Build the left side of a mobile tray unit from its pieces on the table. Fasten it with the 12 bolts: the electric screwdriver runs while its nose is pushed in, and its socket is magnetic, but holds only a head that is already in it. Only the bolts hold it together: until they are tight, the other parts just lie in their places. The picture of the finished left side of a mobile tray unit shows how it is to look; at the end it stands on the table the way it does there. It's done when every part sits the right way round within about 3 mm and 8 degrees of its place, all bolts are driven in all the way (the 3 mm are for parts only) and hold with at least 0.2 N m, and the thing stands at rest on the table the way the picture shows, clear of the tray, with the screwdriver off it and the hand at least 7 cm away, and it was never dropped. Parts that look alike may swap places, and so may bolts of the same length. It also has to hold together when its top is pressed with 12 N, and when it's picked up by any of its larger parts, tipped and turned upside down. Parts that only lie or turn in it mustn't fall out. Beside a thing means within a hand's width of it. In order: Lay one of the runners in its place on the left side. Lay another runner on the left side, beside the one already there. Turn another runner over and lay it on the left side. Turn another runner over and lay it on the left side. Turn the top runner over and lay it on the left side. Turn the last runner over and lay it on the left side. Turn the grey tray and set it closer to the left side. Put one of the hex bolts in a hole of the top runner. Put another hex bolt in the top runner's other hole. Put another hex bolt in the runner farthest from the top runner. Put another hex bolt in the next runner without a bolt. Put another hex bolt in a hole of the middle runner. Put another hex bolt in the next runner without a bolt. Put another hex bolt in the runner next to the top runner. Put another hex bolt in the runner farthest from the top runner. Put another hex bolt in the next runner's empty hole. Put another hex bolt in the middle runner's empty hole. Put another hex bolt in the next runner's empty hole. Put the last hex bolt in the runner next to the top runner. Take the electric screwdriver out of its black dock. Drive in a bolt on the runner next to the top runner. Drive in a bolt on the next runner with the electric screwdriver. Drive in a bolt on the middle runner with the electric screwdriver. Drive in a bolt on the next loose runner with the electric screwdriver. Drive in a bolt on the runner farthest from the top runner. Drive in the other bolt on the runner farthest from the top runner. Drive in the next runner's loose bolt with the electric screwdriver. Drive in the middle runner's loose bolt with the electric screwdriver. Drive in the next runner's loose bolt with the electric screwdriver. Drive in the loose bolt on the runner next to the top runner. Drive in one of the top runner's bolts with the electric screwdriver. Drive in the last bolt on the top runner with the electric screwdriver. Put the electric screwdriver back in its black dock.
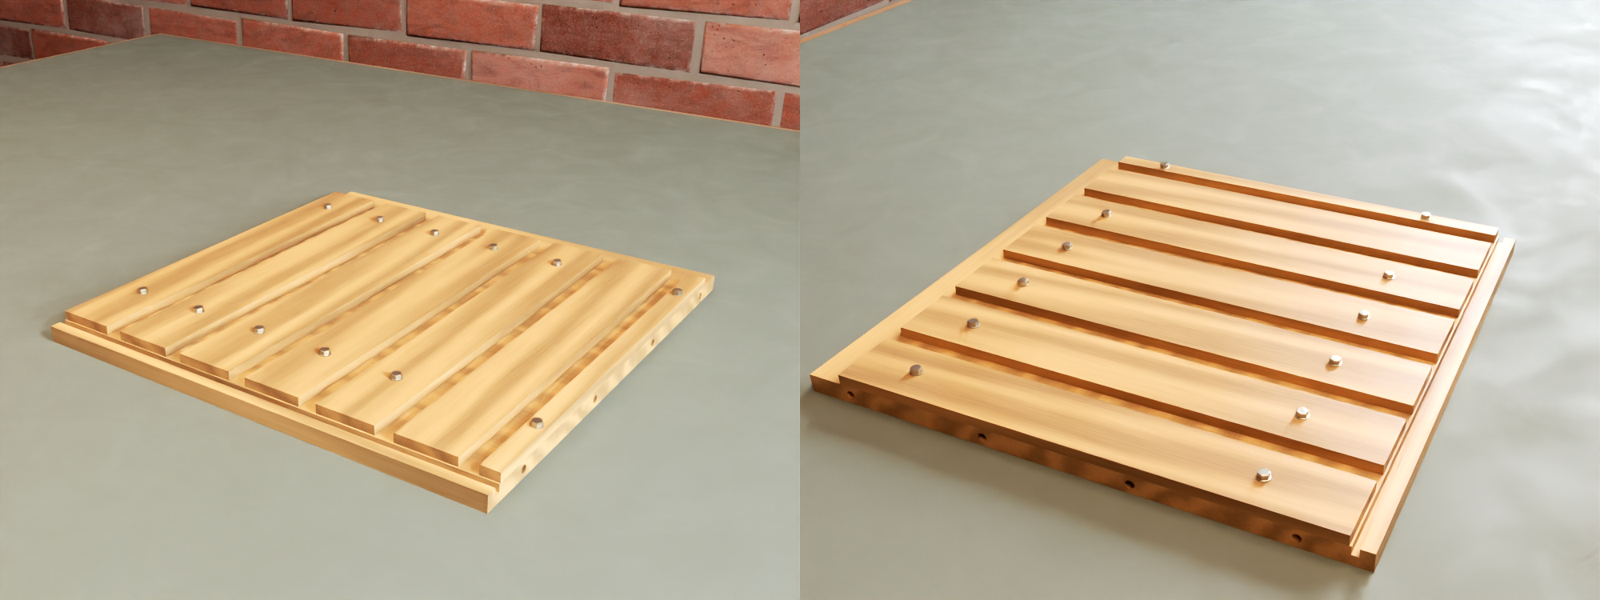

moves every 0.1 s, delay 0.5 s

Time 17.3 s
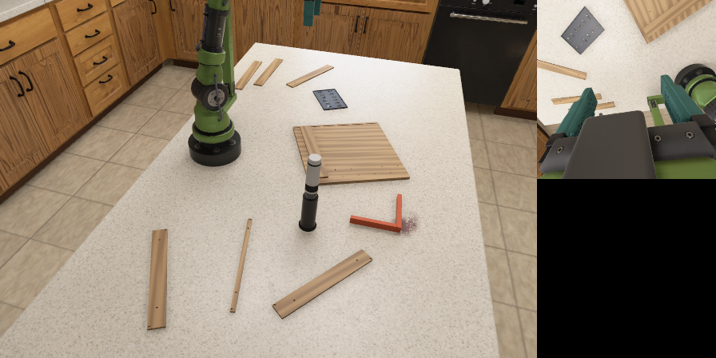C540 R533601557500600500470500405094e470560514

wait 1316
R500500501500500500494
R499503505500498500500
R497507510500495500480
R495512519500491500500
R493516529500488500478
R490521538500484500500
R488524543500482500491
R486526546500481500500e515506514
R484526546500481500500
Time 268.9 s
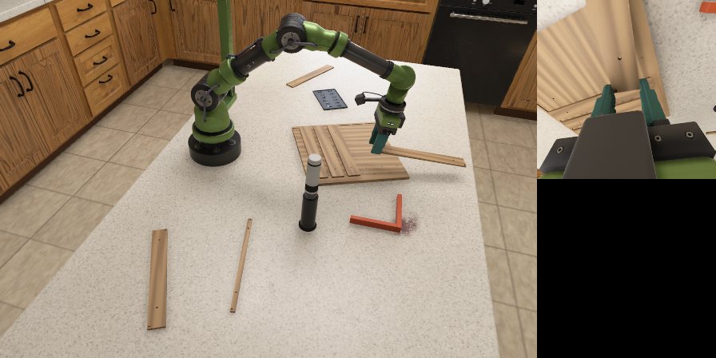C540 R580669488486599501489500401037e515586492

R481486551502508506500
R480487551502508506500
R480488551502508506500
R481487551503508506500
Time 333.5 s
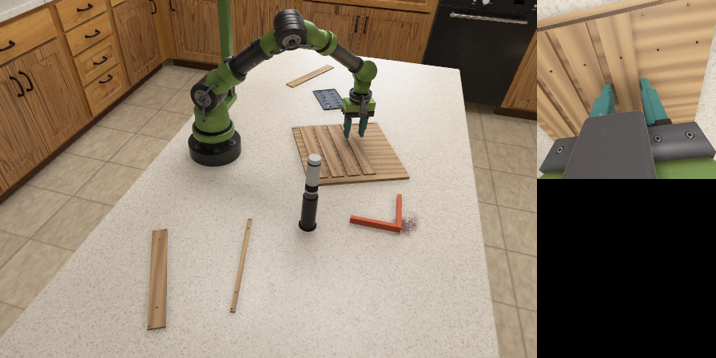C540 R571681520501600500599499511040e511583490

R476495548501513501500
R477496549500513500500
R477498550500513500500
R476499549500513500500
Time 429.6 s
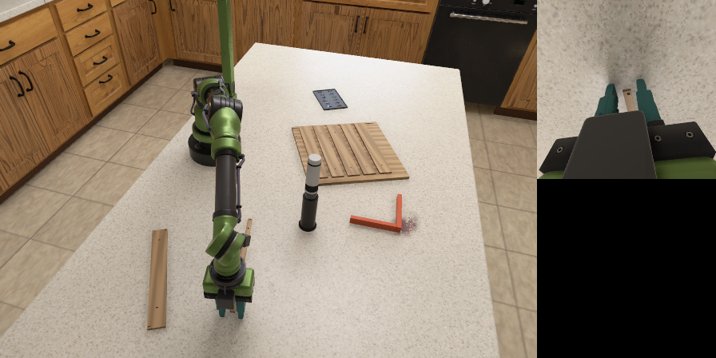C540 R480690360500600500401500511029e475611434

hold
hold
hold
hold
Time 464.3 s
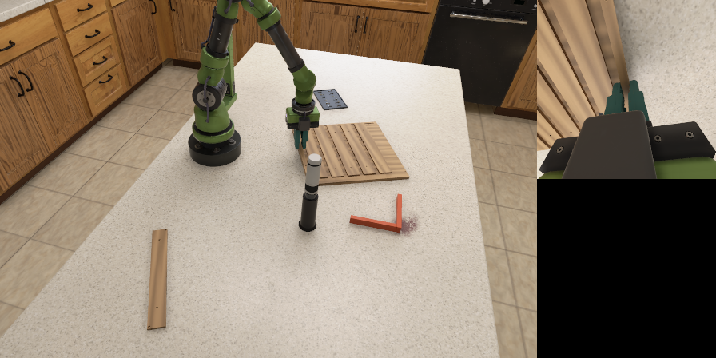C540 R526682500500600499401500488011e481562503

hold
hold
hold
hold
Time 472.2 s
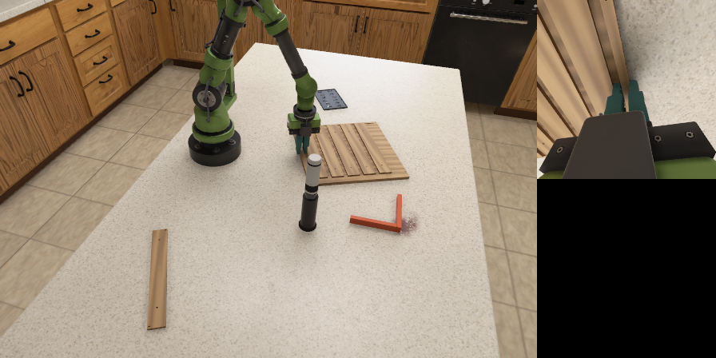C540 R527687501500600500401500488011e486564503

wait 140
R500500500500500500503
hold
hold
R501499497
R501499493
R501498488
R502497484
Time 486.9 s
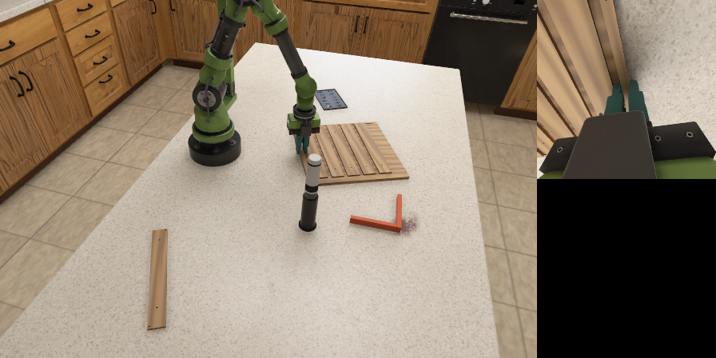C540 R527687501500600500401500488011e485564503

R502496483
R502496482
R502495486
R501494491500500500504
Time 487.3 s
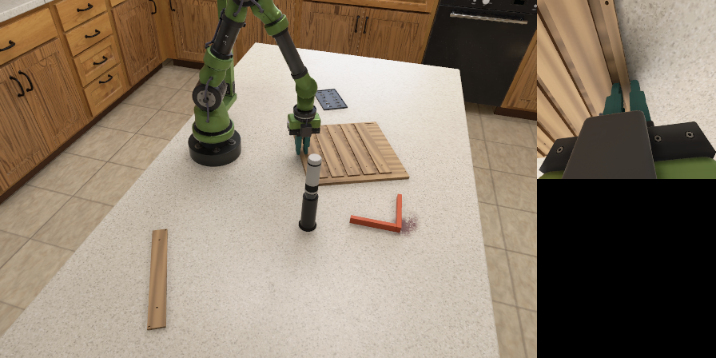C540 R527687499500600500401500488014e485564502

R499490492
R496485488500500500518
R490483481
R485484472500499501529
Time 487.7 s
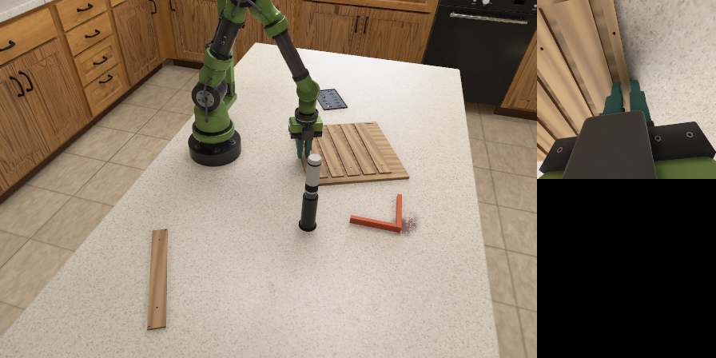C540 R528685492500600500401500488014e484563499

R478487465
R474490459500499500510
R469493458
R465495459
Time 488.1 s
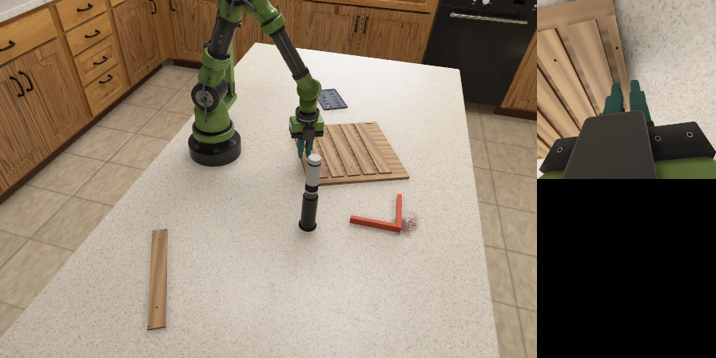C540 R527680487500600500401500488026e478561499

R462496460
R460497461499499501500
R458498463
R457499464500499500500
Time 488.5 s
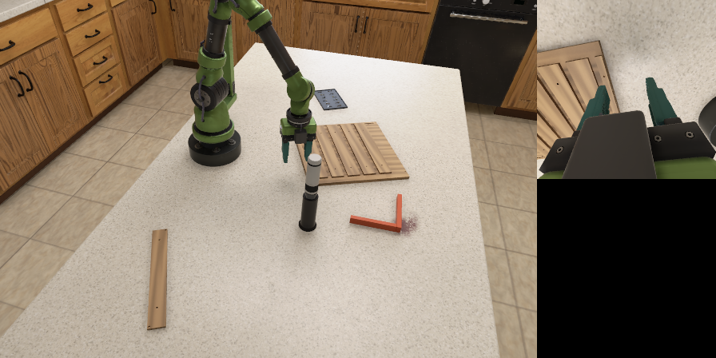C540 R517675471500600500401500487056e471560497

R456500464500499500500
R455502465
R455503468
R455502470499499501500
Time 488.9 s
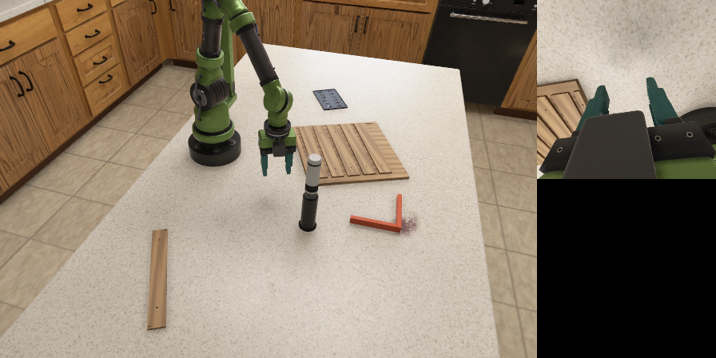C540 R501673455500600500401500486056e466559495

R453503474
R451503477
R450505479500499500500
R449506480
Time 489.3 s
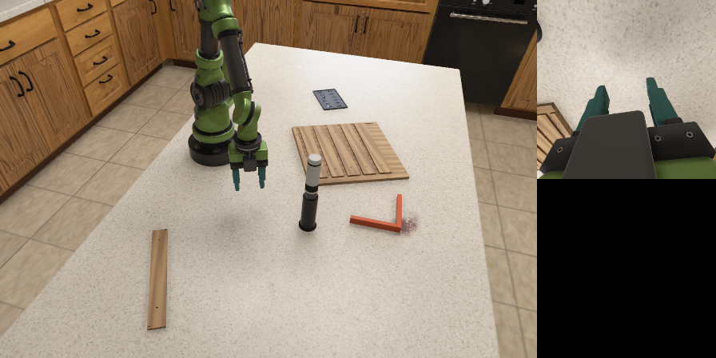C540 R482673440500600501401501485056e466560490

R449508482e496509474
R450510484e499512472
R454512486499499501500e501514471
R461513489e501515472
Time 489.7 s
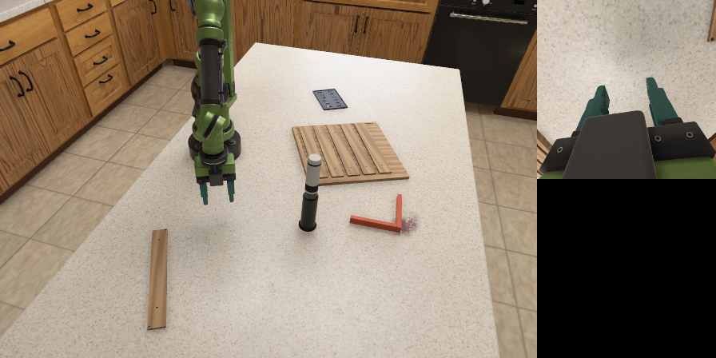C540 R462675429500600500401500484056e464562482

R472514493e502514476
R482515496e502513480
R491513498
R497509498500499500500e504507490
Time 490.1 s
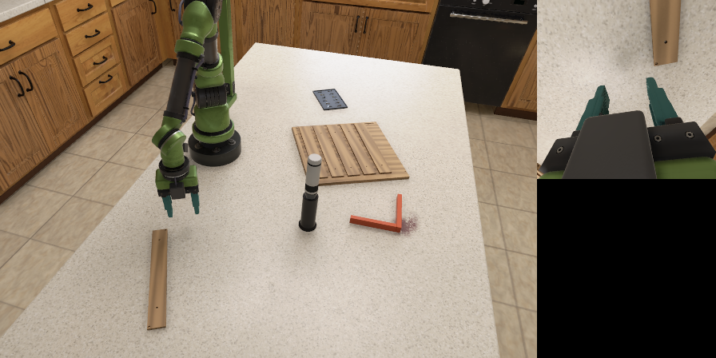C540 R440678421500600501401501483056e463567470

R499505499
hold
hold
R501500500
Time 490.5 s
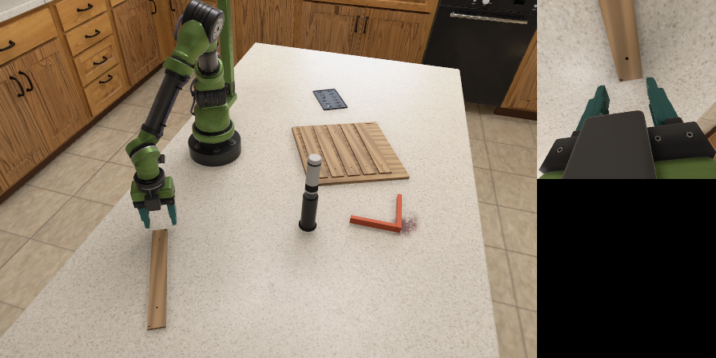C540 R430685419500600500402500483056e464572461

hold
hold
hold
hold
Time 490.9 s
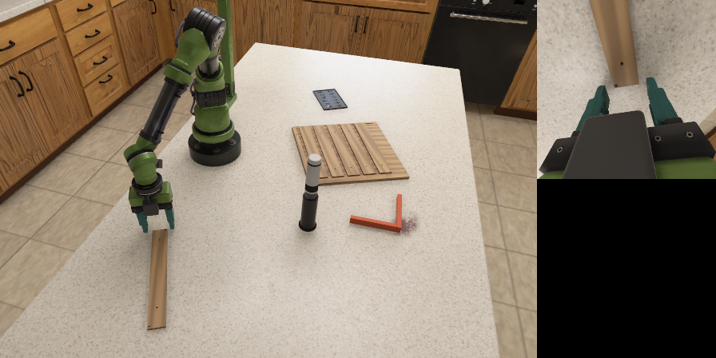C540 R429686418500600500402500482056e465574459

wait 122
R500501500
R499505500e503504496
R499508500
R499508500e504506493
R499506500
hold
hold
R500500500500500500460
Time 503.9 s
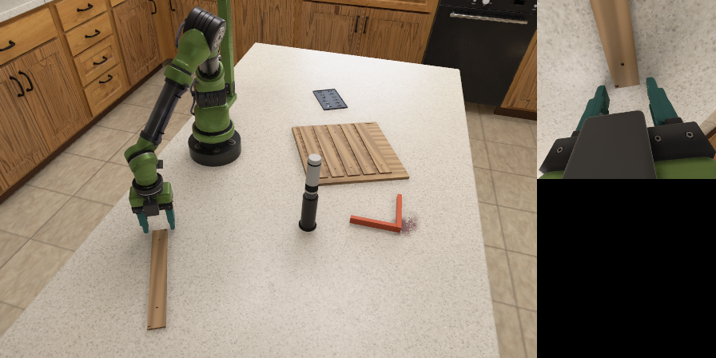C540 R429688418500600500402500482056e465575458

R500500500500500500460
R500500500500500500460
hold
R500500500500500500460
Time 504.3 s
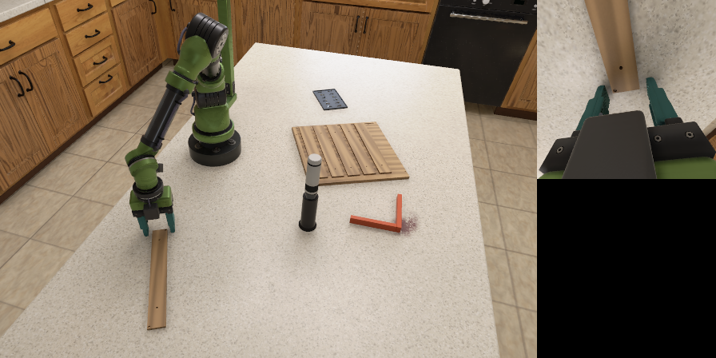C540 R429690418500600500402500482056e466576457

R500500500500500500490
R500500500500500500490
R500500500500500500490
hold
hold
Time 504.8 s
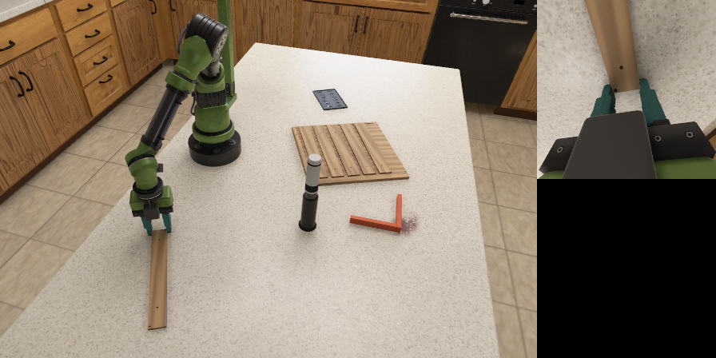C540 R429690418500600500402500482037e466576457

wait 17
R500499500
R500495500e505499502
R501490499500501500500
R506484495501504500500
R511479491502507500500
R518476485502512500500
R525476478503517500500
R533481472504521500500e526511496
R540487470504524500500
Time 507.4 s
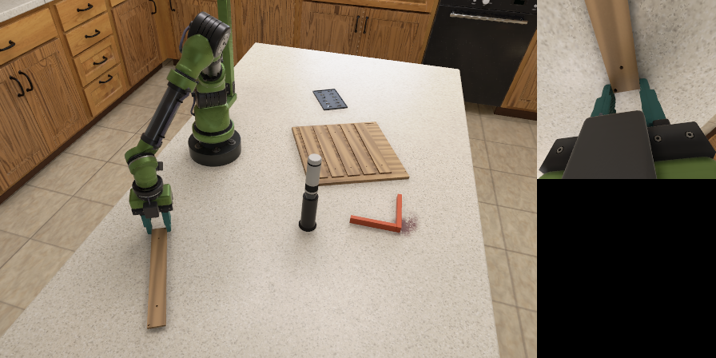C540 R429687418500600501401500483037e468575458

R545492471503525499500
R547493473502526499500
R548493475502525498500
R550491477502525498500
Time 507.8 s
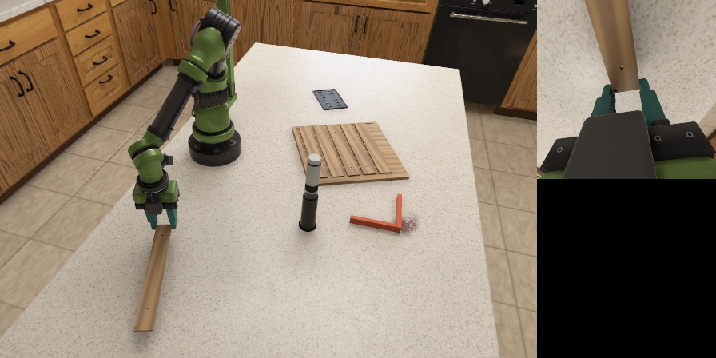C540 R438677410500600505400500504037e477577459

R551491479503525497500
R551489481504524497500e517517495
R550486484504523495500
R552481487505522493500
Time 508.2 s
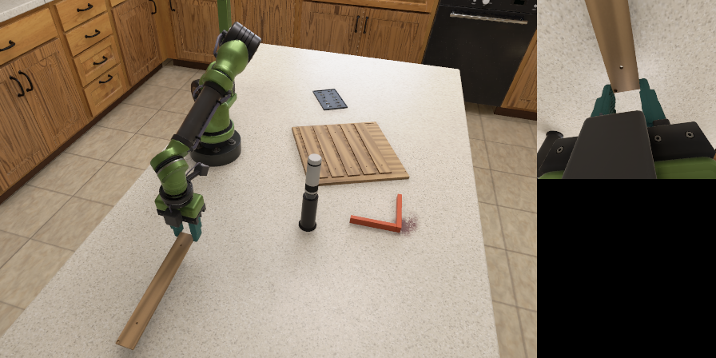C540 R457673398503600509408499540037e487584456

R552477489506522492500
R551475491506521490500
R549471493506520487500
R547466495506519485500
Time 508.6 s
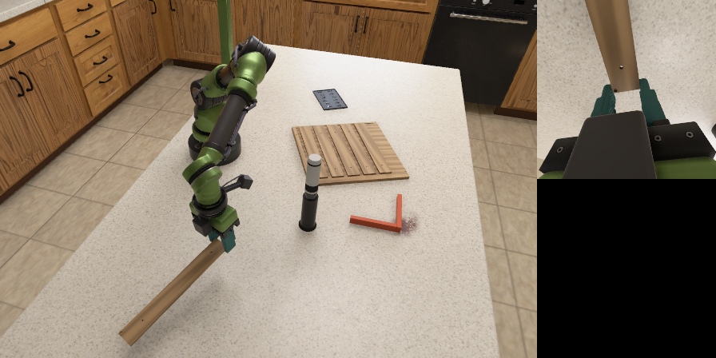C540 R479669390511599512429499570037e494590455

R545461497505519483500
R543458498505518481500e501492507
R540457499505516479500
R538457501504515477500
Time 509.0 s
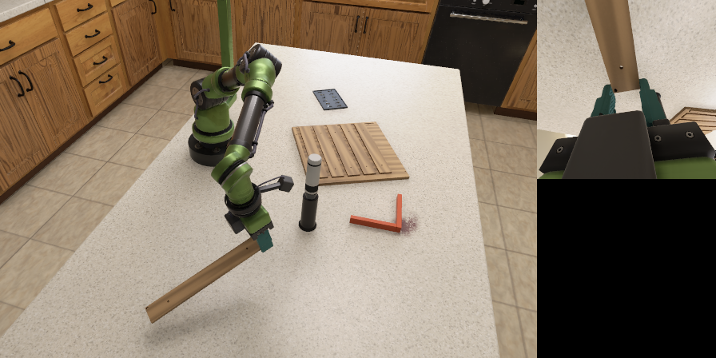C540 R501659386527595514454500589037e495592454

R534458503502514476500
R531462504501513476500
R527467504500511475500
R525471505499510474500e503488518
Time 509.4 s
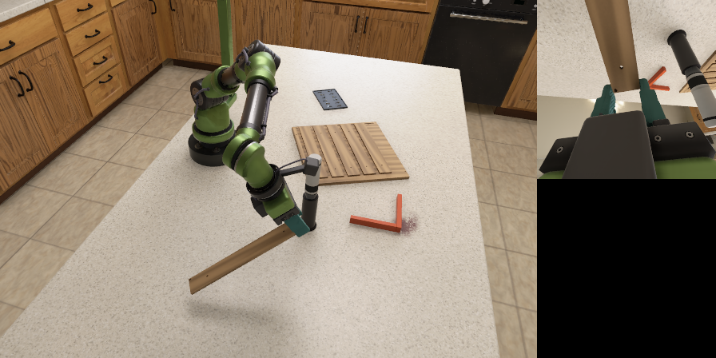C540 R522640385558581510483500598037e494589456

R521477505498509473500
R518482504497507473500
R515489504497506473500
R513496504497505473500
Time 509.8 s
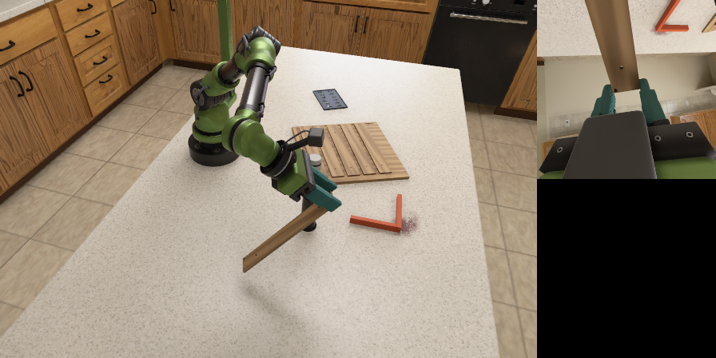C540 R534625386581559500500500600037e494582464

R510502503496505474500
R506508502496504477500e508515488
R503513502496502481500
R500514501497501485500
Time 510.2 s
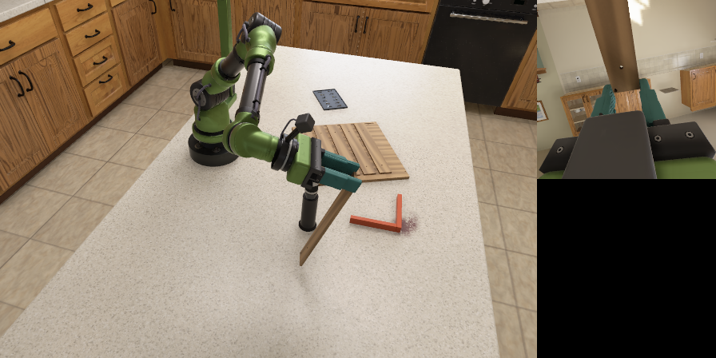C540 R544615388598517487513500599037e495579469

R496513501498501490500
R492512502499500495500
R488511503
R484510503500500501500
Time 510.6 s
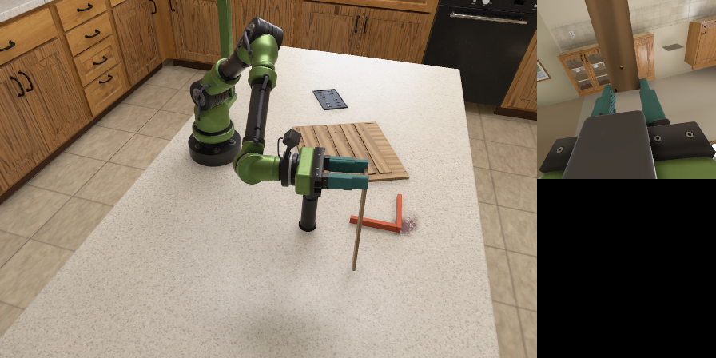C540 R547618389597486482519500598037e498584464

R480511504501500503500
R476514506501500505500
R473517507501499507500
R471520507502499509500
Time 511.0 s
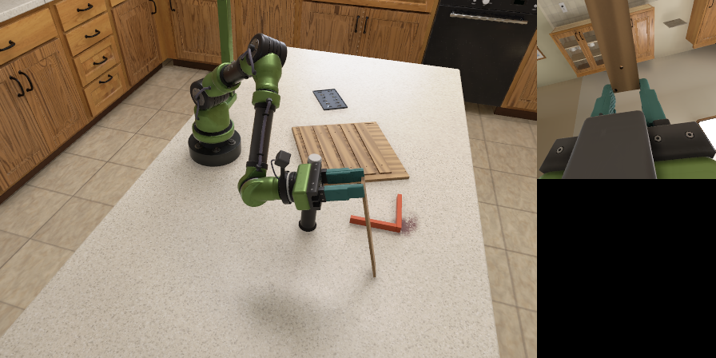C540 R545623390594473481520500598037e497588459

R470522507502499512500
R471524507503499516500e494495501
R472526507504500522500
R474528507505500525500
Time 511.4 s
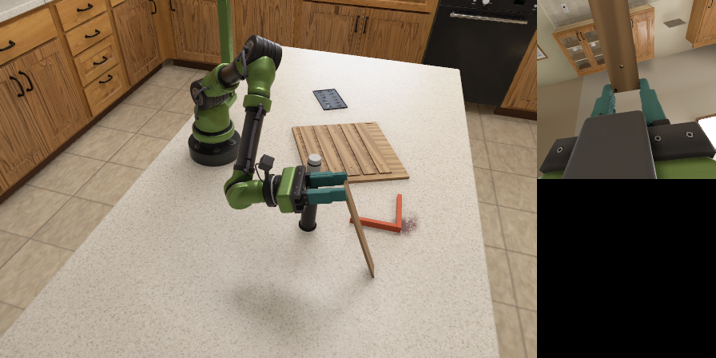C540 R535627392595475480520500598037e493587457

R476530506506500527500
R478531505506499529500
R478530505506500530500
R479531504506500529500e520505511
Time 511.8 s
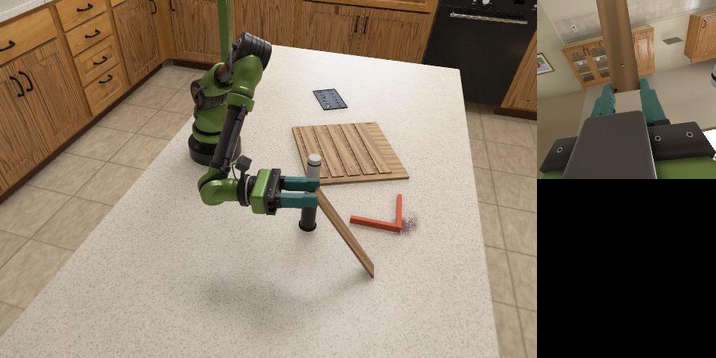C540 R522635394598493480520500598037e490585457

R481531504506500528500
R483532503506500528500
R485533503506500528500
R486534503506500528500e531524508
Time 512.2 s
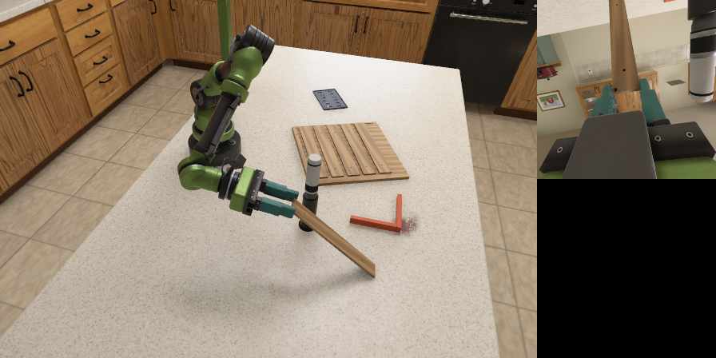C540 R512647397593533482519500598037e493583461

R488534503505500528500
R489534503505500528500
R491532502505500527500
R493531501505500526500
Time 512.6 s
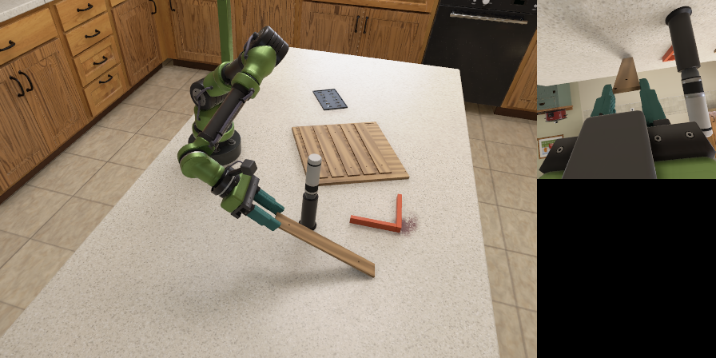C540 R503662398568572487519500598037e503588465

R495528501505500522500
R497524500504500518500
R498518500503500514500
R500513501502500510500e509521503
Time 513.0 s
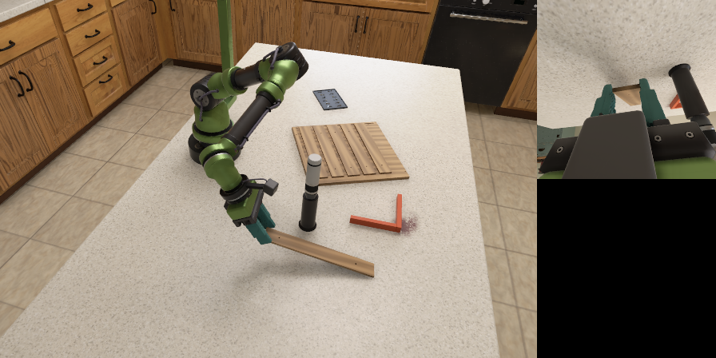C540 R499675399538592492520500598037e516601469

R500509501501500506500
R500506501500500503500
R500503500500500502500
hold
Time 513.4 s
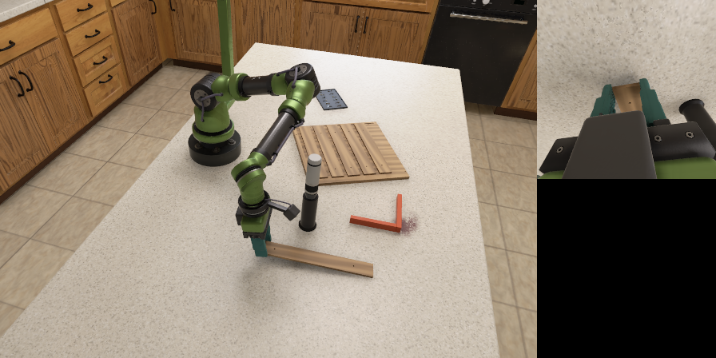C540 R497686399508600498520500598038e522614470

hold
hold
hold
hold
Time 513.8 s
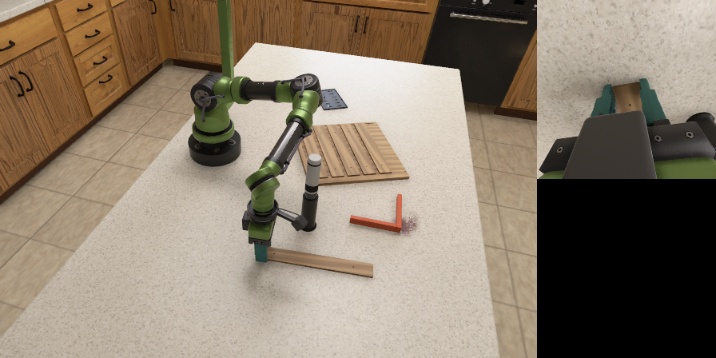C540 R497689400500600499520500598037e524618471

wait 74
R500501500500500500519
hold
hold
hold
hold
hold
hold
R500498500
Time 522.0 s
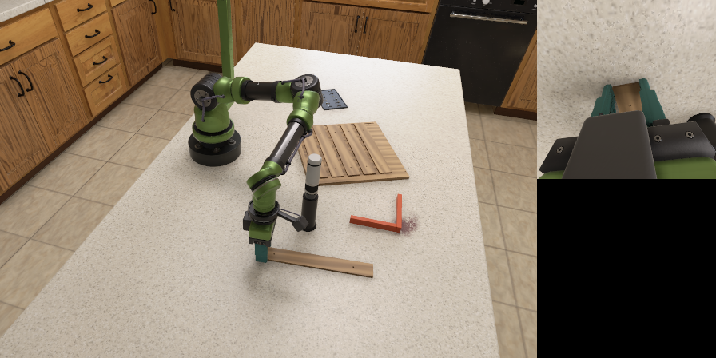C540 R497689400500600500520500598038e524618471

R500496500
R500495500
R500495500
R500495500
R500495500
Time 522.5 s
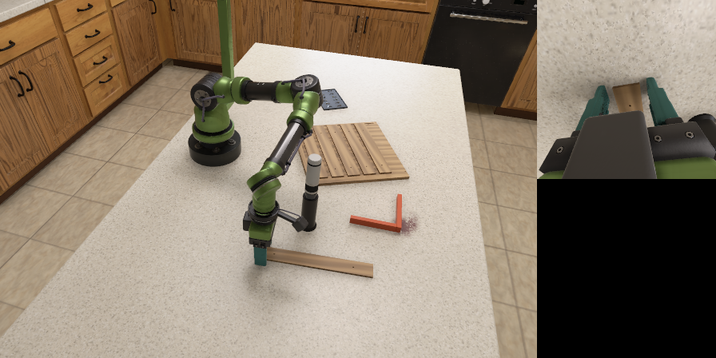C540 R497689400499600500520500598056e524618471

hold
R500499500
hold
hold
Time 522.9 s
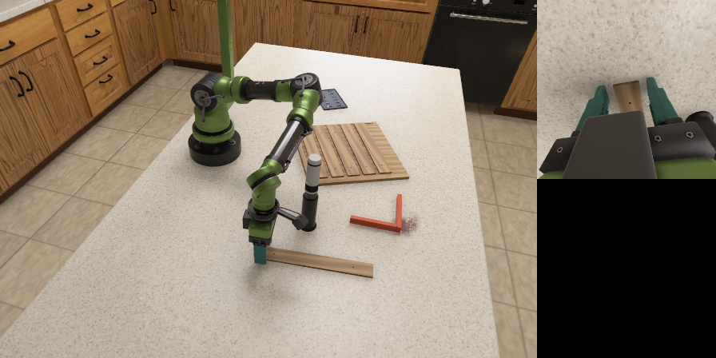C540 R497687400500600500520500598056e524617472

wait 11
Re498494499
Re491478498
Re485466496
Re480463495
Re478465494
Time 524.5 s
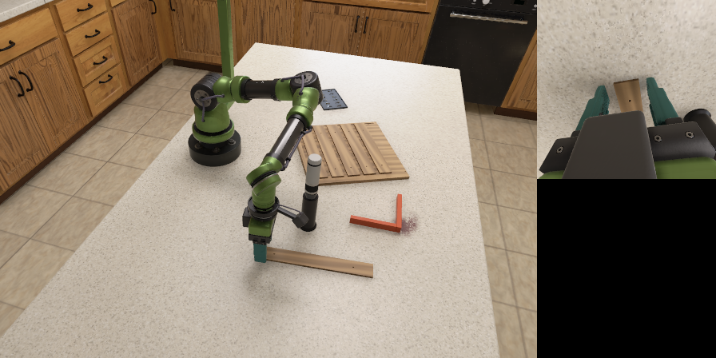C540 R497686400499600500520500598056e524616472

Re476468493
Re475471492
Re474474492
Re473477491
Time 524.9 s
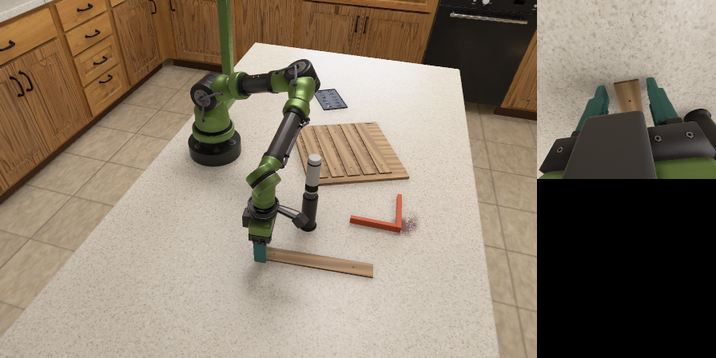C540 R497686400500600500519500598056e518604470

Re473480491
Re473483491
Re473486491
Re474488491
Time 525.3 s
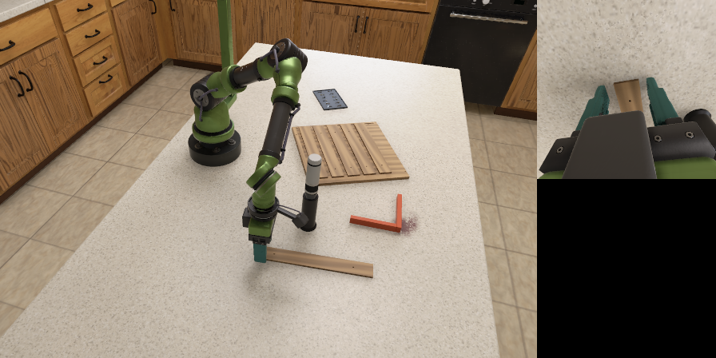C540 R497686400500600500519500598056e508592467

Re474490491
Re475492491
Re475494491
Re476495491
